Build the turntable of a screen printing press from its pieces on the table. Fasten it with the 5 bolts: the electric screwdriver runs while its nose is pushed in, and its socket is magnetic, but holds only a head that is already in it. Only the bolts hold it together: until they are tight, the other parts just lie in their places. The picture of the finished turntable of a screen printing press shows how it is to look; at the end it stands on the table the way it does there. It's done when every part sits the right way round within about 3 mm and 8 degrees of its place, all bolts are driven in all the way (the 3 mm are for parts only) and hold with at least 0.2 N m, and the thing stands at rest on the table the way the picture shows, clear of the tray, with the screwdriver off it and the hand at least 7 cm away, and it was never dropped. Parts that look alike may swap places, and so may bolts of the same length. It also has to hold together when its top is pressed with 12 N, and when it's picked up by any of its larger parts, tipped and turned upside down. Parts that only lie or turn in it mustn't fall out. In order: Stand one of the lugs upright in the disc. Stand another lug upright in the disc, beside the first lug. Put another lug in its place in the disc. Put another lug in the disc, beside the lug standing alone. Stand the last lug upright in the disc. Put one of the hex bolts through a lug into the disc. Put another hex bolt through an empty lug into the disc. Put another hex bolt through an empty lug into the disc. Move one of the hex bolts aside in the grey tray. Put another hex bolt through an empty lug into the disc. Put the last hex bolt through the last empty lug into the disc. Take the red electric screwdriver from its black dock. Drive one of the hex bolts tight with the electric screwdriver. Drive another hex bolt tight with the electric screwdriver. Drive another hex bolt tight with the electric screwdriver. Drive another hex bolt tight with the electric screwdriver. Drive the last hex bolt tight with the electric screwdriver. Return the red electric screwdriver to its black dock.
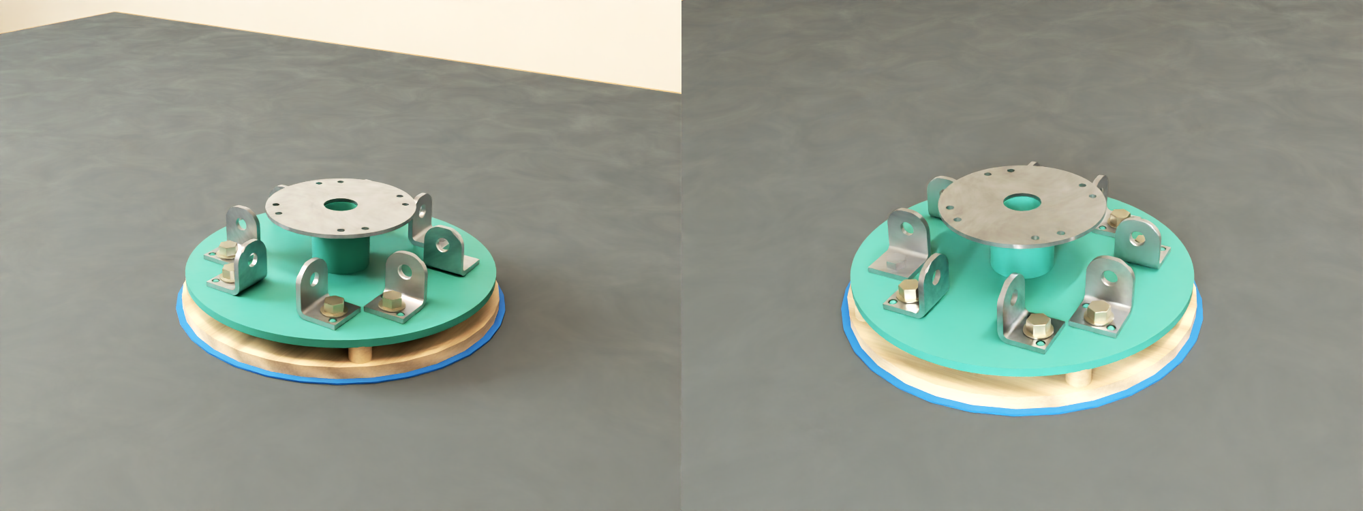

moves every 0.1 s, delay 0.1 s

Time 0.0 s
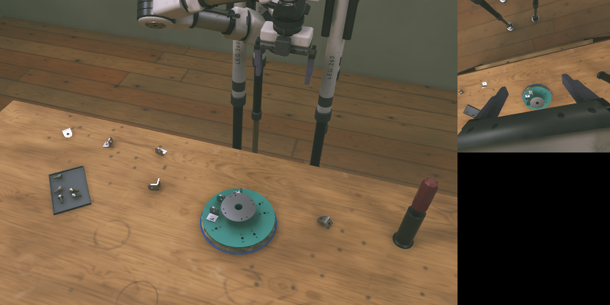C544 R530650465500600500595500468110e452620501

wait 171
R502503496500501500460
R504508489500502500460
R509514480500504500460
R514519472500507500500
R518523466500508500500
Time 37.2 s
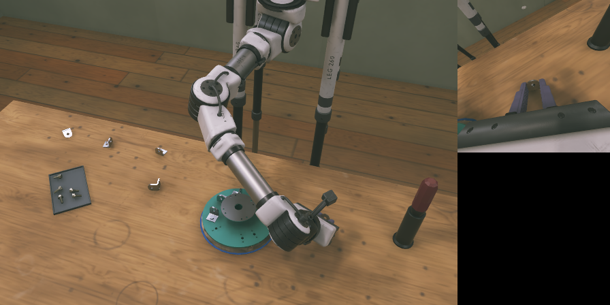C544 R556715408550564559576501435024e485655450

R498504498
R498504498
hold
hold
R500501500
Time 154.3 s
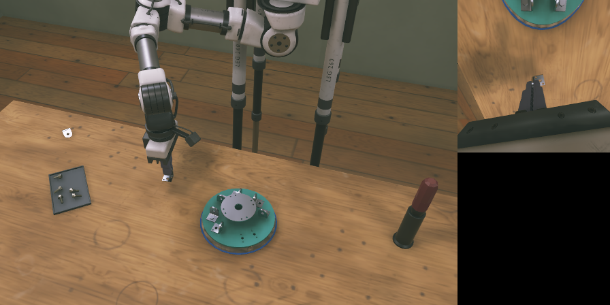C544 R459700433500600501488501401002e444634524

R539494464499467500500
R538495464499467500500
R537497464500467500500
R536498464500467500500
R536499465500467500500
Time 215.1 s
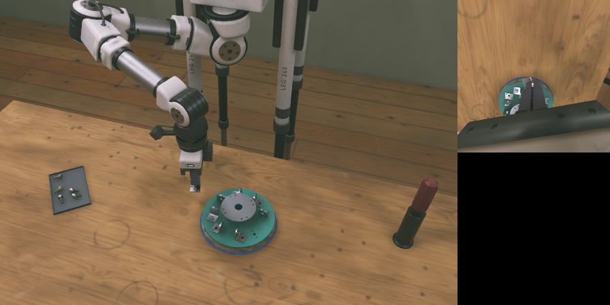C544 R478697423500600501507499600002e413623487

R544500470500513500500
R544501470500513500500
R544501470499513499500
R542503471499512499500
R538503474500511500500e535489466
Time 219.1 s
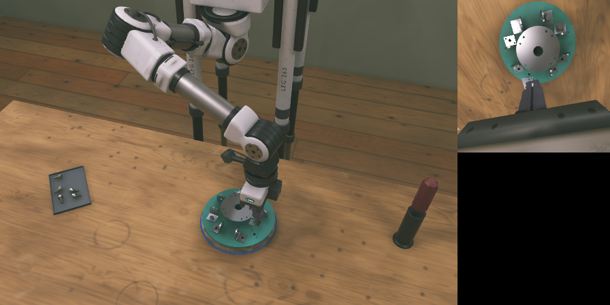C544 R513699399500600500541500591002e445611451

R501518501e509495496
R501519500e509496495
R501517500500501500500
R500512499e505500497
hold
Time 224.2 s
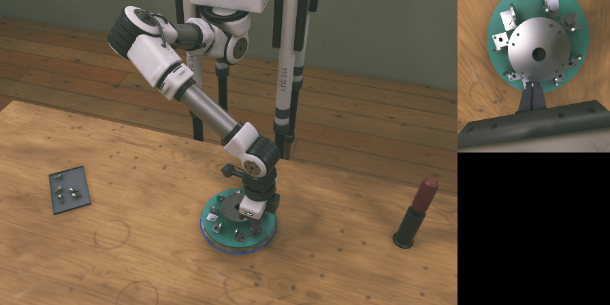C544 R513711400501600499542500591002e449609448

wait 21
R500503500500500500515
R500503500500500500509
hold
hold
R500502500
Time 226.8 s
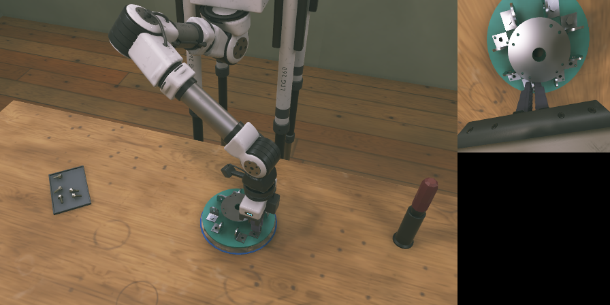C544 R513711400500600499542500591011e450609448

hold
hold
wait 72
R500498500
R500491500e496501503
R498482501500499500500e490502506
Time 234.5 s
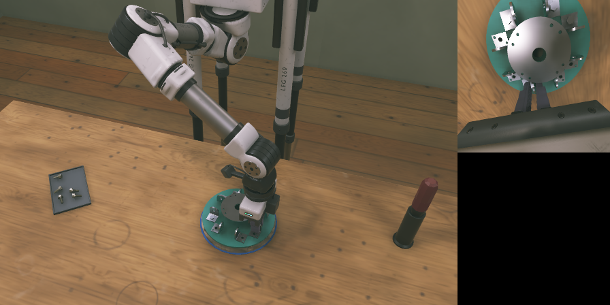C544 R513711400500600499542500591011e449609448

R489475504500497500500e480504513
R478472507500495500508e469509519
R466477511501493500500e459520525
R457483513501492500500e455527529
R452488515500491501500e459523534
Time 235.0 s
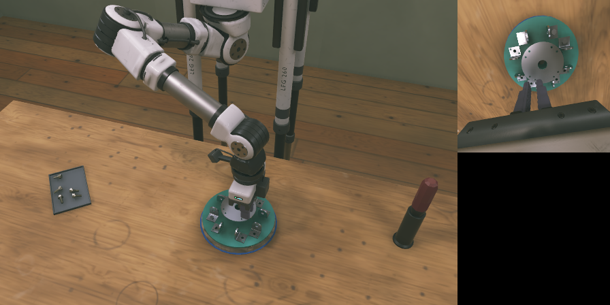C544 R502698403501600500534500594019e432617460

R451489515500490501500e462523537
R451491516500490500500
R451493516500490500500e473510541
R451494516500490501500
R451496517501490501500
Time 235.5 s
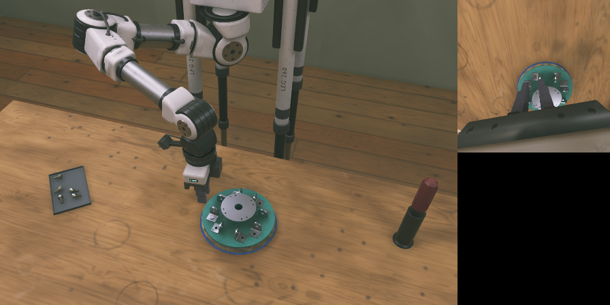C544 R479693410501600499518501598019e417623476

R451497517501490500500
R450496517500490500500
R450495516500490500500
R451495516500490501500
R451495516501490501500e494508535
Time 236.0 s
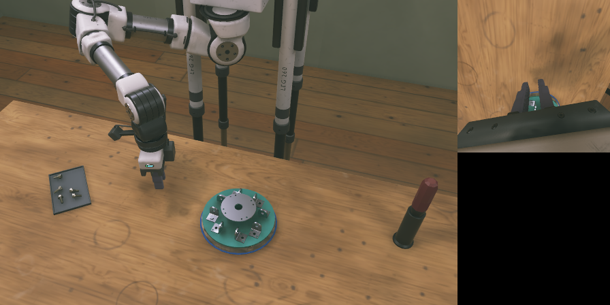C544 R453691419501600499500501600019e409626498

R451495518501490500500
R452495518500490500500
R452494518500490501500
R452495517500490501500
R451496517500490500500
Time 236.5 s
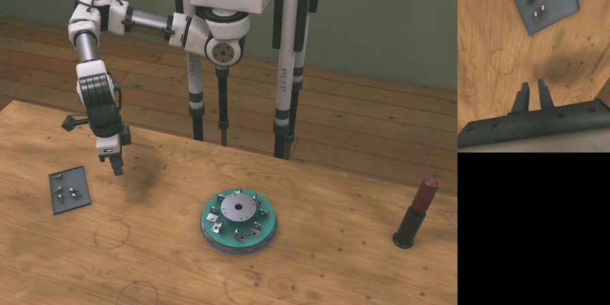C544 R427688428500600500481500598019e407629516

R451496517500489500500e501500521
R452495517500490501500
R454495516500491501500
R457496514500491500500
R467496510500493500500
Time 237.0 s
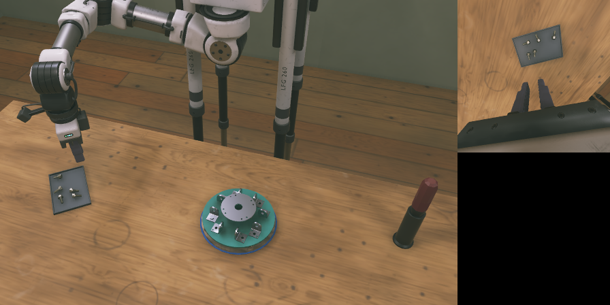C544 R401686437500600500464500593019e407631527

R479497507500496501500
R490499503500498501500
R497500501
hold
hold
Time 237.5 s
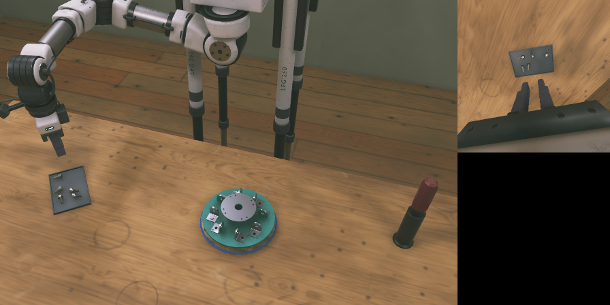C544 R391685440500600500457500590019e407631528

hold
hold
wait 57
R499501500500500501500
R497506499497498506500
R495513498495497511500
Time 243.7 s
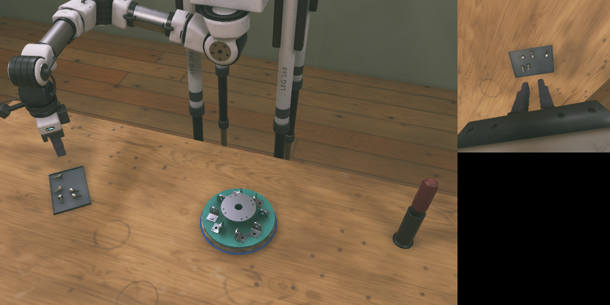C544 R391685440498600499457500590019e407631528

R492519498492496516500
R490522498490496520500
R490524498488495521500
R491525497487495521500
R491525497487495521500
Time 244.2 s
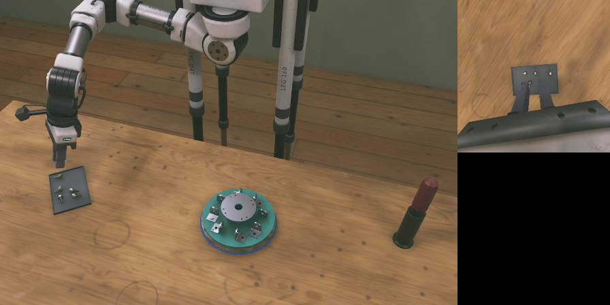C544 R386696438468593481450500586019e409634538

R491525497487494521500
R491524497487494521500
R492522498487495519500
R493517499490496514500
R495511499493498509500
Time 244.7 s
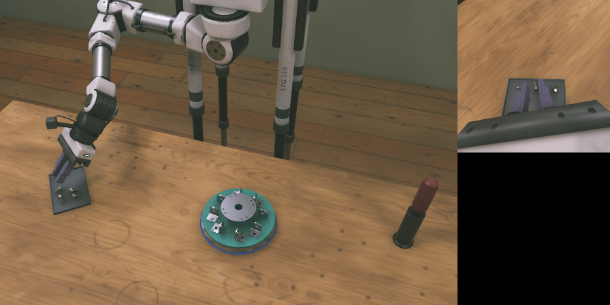C544 R382708437442569457441500581019e411648549

R497505499497499505500
hold
hold
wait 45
R501504500
R501508500499501500500
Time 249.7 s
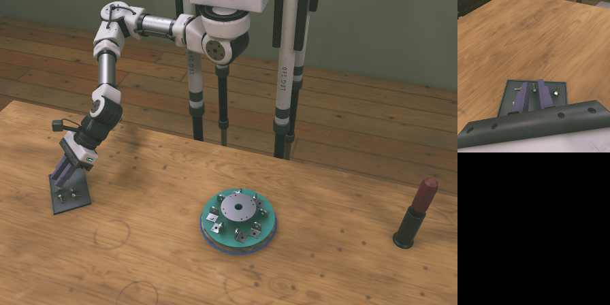C544 R381710437438564454440500580019e412655552

R500510499
R500510499
R499508499
R498506499
R498504499
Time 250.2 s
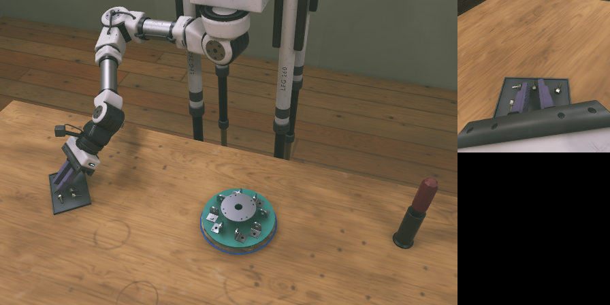C544 R381715436438563454441501581019e412659551

hold
hold
R500500500500501500481
hold
R500500499500500500500
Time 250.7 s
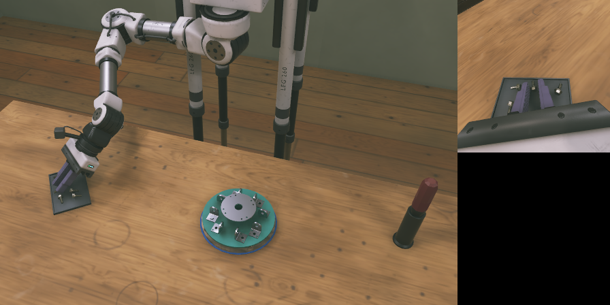C544 R380716436437563454442501581014e412660551

hold
hold
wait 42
R501493500
R501483500e499486501
R500472501
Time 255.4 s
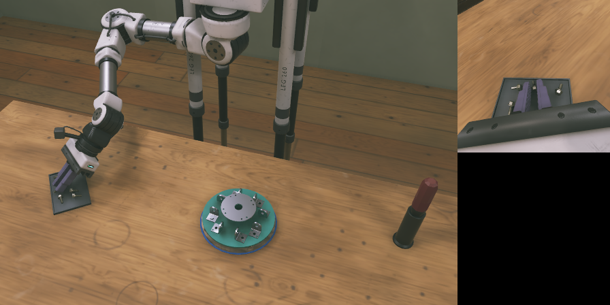C544 R380715436437563454441501581014e412659551

R500464501
R507465498501499499500
R517473495503498497500e498473493
R531483490505497494500
R542492486506497491500
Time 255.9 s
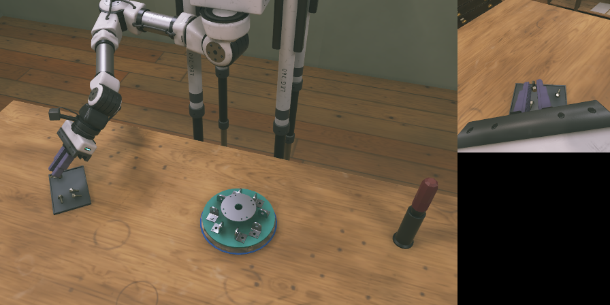C544 R384699435439565455440500580014e412647551

R549498484507496490500e491485472
R551499484508495490500
R551499485509495490500
R551500484509496490500
R550500483508496491500
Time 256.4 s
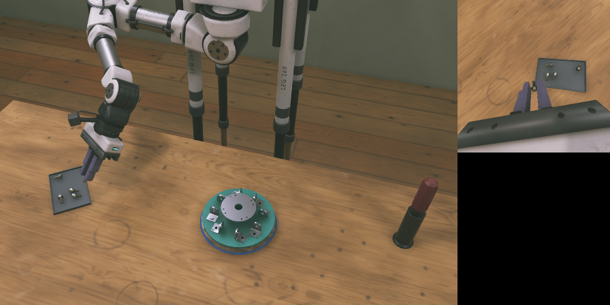C544 R412697427456581461434500575014e407638532

R550502483508496491500
R551502483509495490500
R551501483509495490500
R551500484509496491500
R551500484509496491500
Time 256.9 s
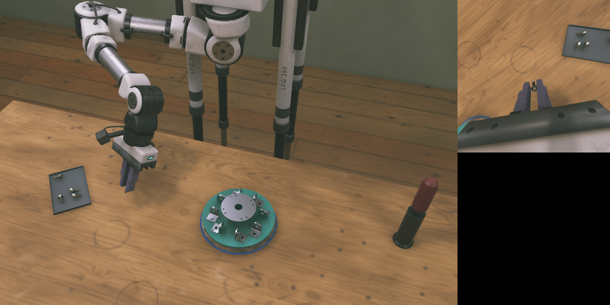C544 R438697418474592472428500570014e405636507

R551500484509495491500
R550500484509495492500
R549500483509495492500
R549499483510496492500
R550500484510496492500
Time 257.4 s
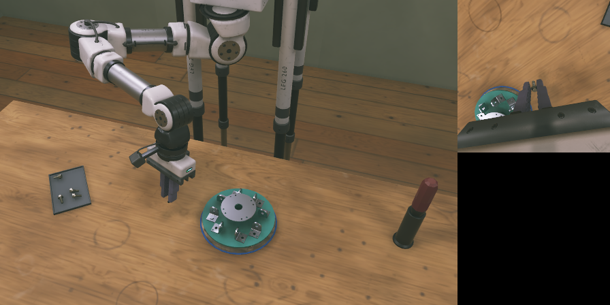C544 R463697411488598486423500564014e410637486

R551501485509496492500
R552501485509495492500
R551500484510495492500
R550500484510496492500
R548500484510496493500
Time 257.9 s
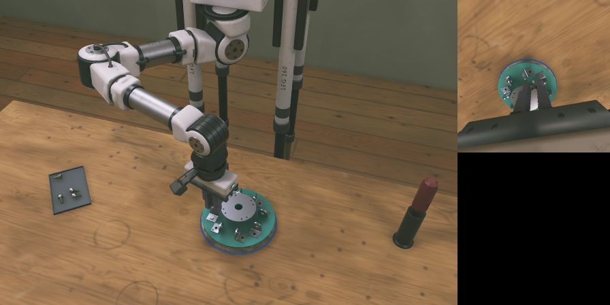C544 R492697402504600506418500557014e425640457

R543503485509496494500
R536507487507497495500
R523513492504498497500
R510520496
R502522499
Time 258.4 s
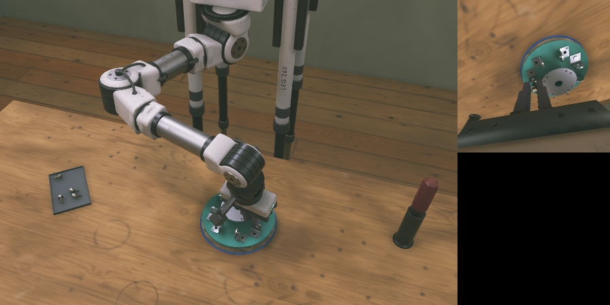C544 R510701396511597519415499552014e437646444

R500520500
R500513500
hold
R500501500
hold
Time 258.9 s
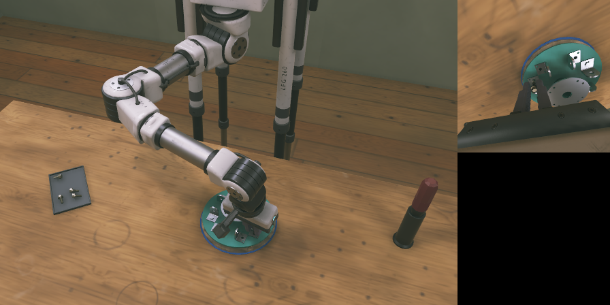C544 R511708396511598519415500552014e437648444

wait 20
R499502501501500499500
R499504501501501499500
R500505500
R500504500
R501502501
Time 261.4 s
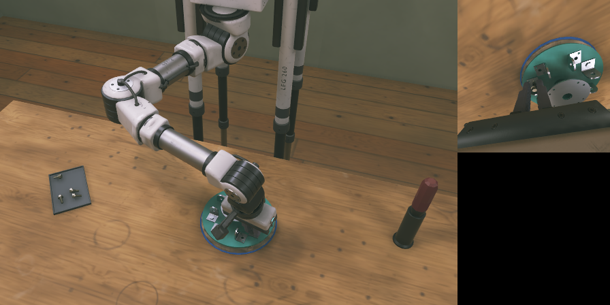C544 R510710396512597520415500553014e436649445

hold
R501502501501500500500
R501501501503501499500
R500501501505504497500
R500501500506508495500
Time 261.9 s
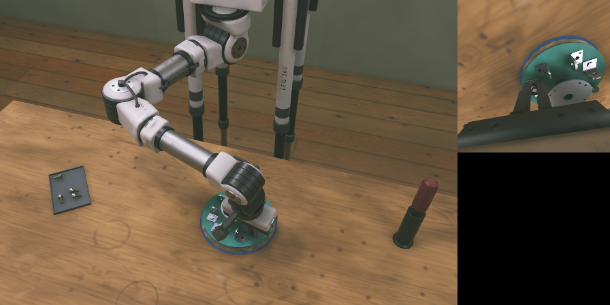C544 R511710396514597522416499554014e437651444

R500501500507510495500
R500501500507511495500
R500501500507511494500e495514504
R499501499506509494500
R499501500503505497500
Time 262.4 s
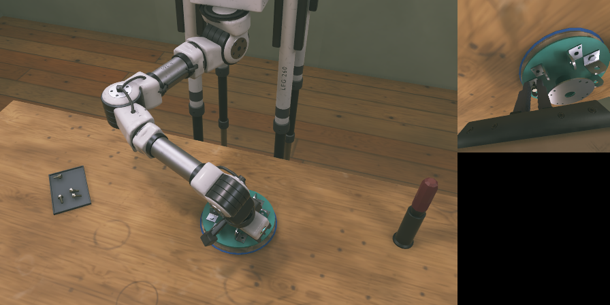C544 R510711396526592529426499567014e435655446

R500499500
hold
hold
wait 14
R500501500
R500502499
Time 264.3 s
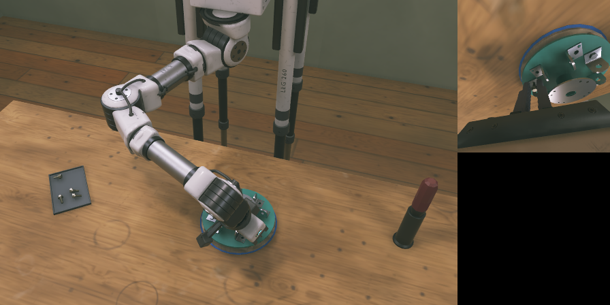C544 R510711396530591531429500570014e434657446

R500503499
R499503500500500500515
R499502500500500500505
R500500500
hold
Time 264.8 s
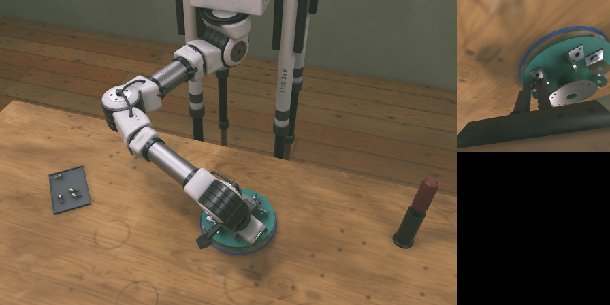C544 R510712396530590531429500570014e434657446

hold
R500500500
hold
hold
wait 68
R500498500
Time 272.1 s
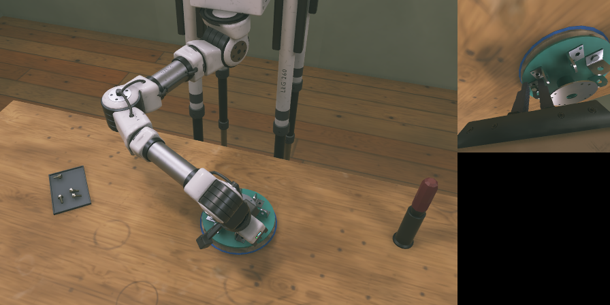C544 R510712396530590531429499570019e434657446

R500490500
R499480500
R497470500
R491468502499502501500
R476478509495504505500
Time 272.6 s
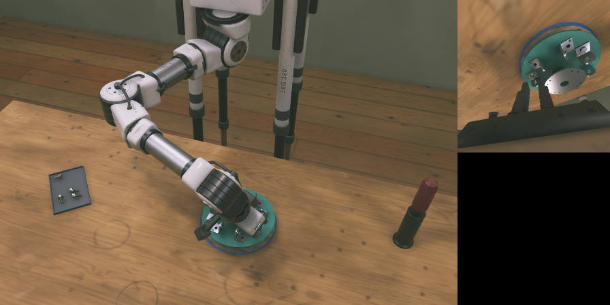C544 R509703396530591530429500570019e434653447

R460491516492507508500
R453498520491508510500
R452500520491508511500e471486541
R452500520492508512500
R451499520492509512500
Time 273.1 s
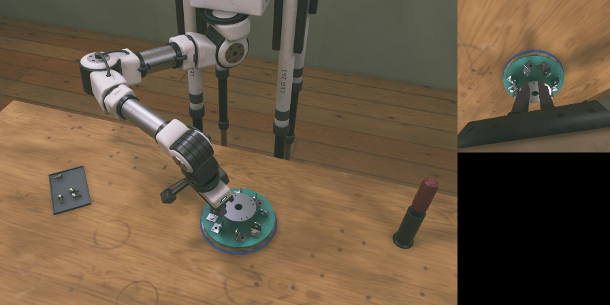C544 R488699404517598513439500579019e420644463

R451499520492509512500
R450500520493508512500
R450500519493508512500
R450500520493509512500e489489541
R452501521494509513500
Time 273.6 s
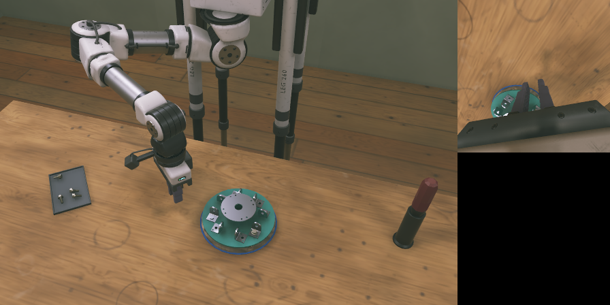C544 R461699415496600497452501588019e411635486

R452501521495509513500
R451501521495508514500
R450500521495508514500
R450500521495509514500
R450500521496509514500
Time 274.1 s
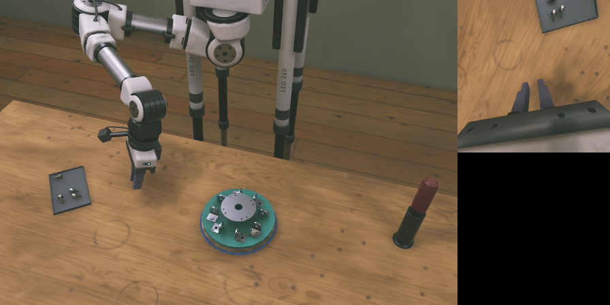C544 R433699427469594489468500595019e408628511

R451500520496508514500
R451499520497508514500
R451499520497509514500
R451500520497509514500e502502521
R451500520498509515500e499516521
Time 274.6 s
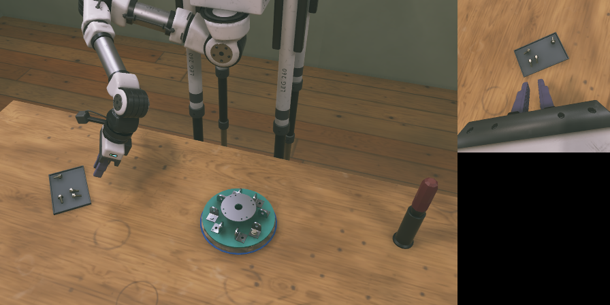C544 R409699436447584490482501598019e409625522

R451499520499509515500
R452499519499509514500
R454500519499508514500
R462505517499507512500
R472510512500505509500
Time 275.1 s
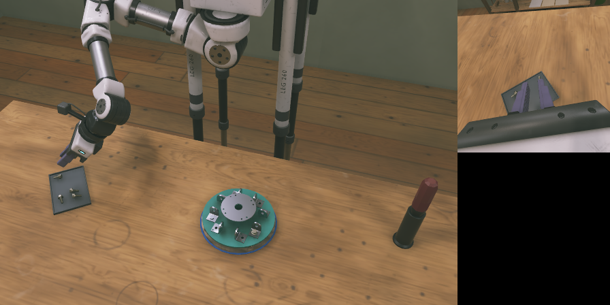C544 R384699446427568498497501600019e409629530

R485517506
R495523501
R500524500
R500519500e497504492
R500510500
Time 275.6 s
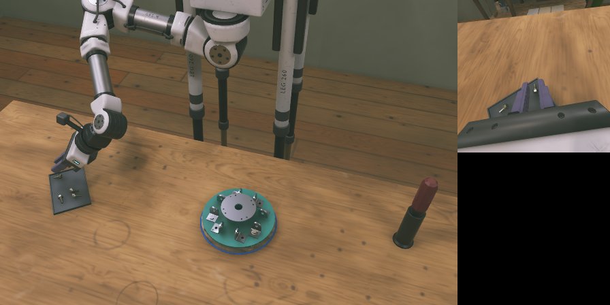C544 R378709449423564500501500600019e407635530

hold
R501501500
hold
R500500500
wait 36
R500502500
R499506499
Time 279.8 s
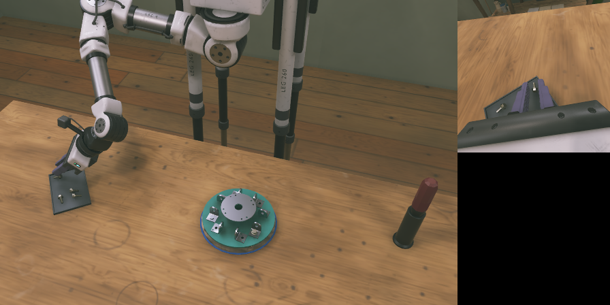C544 R378711448423564500500500600019e407634528

R499509498
R498510498
R498510499
R497508500
R497505500
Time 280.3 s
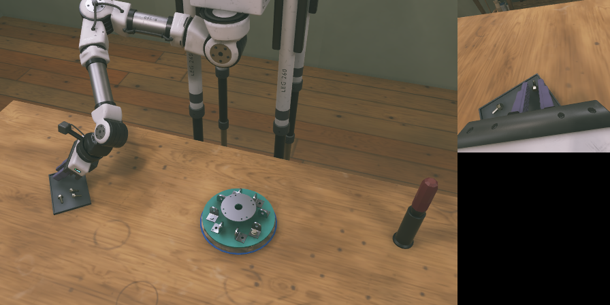C544 R377715448423564500501500600019e406637527

hold
R500501500
R501500500500500501481
hold
R500500500
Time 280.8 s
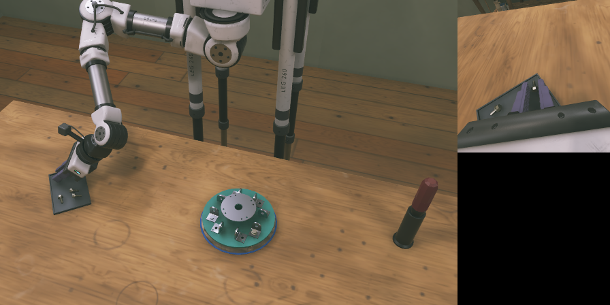C544 R377716448422563500500500600019e406638527

hold
hold
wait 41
R500499500
R500491500
R501482500e504485504
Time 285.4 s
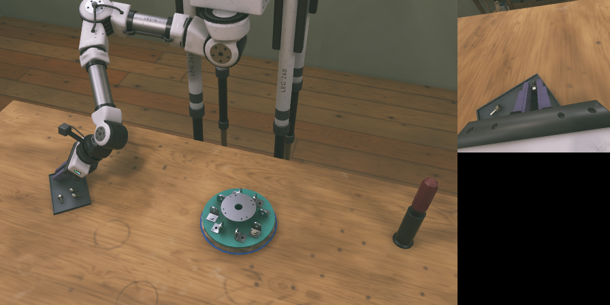C544 R377716448422563500501500600014e406638527

R508473497500495498500
R518470492500489495500
R531476486501481492500
R542486482502474490500e507490522
R547493479503470489500e504503524
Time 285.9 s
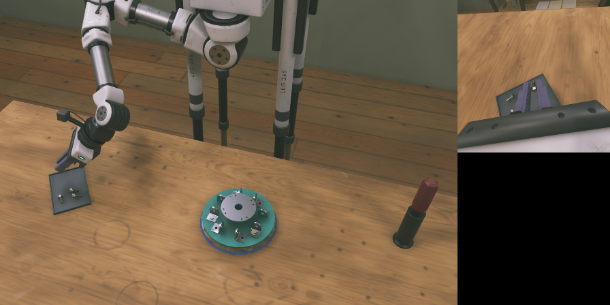C544 R384704445428568489485500599014e410628532

R547495479504469488500
R548497479506468488500
R549497479507468489500
R549499479508468490500
R548501478509468491500e495503487
